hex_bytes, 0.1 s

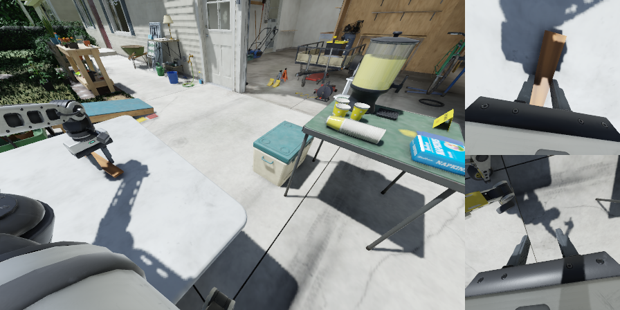R 415 310 34, 0 100 0, 67 0 75, 52. L -480 407 434, 0 100 0, -51 0 -86, 32. Base. Head 28 40. Camera 437, 0 64 76, 100 0 0

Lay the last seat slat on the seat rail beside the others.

8008008008008008008677FC80374D800800800CBF800800800800800
